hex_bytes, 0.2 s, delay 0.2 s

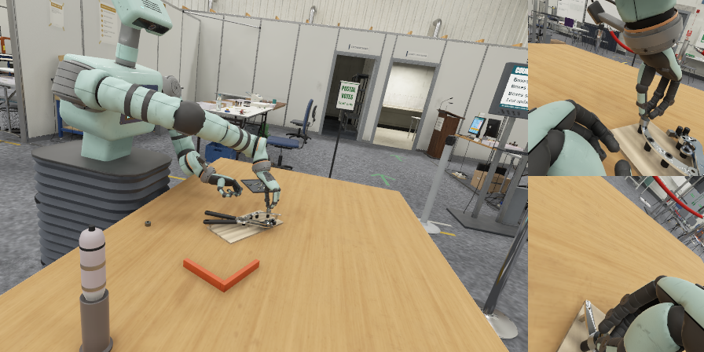R 73 397 937, 0 100 0, 62 0 -79, 2, tips 13 32 104, 20 46 105, 5 46 105. L -50 396 961, 47 50 -72, -84 0 -55, 5, tips 15 -27 90, 15 -52 91, 5 -37 62. Base. Camera 449, 4 30 95, 99 -14 0

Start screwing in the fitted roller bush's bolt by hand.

800800800800800800E897FF7E180380281E8037FF81B800800800800800800800F0C800800800800800800800800800800800800
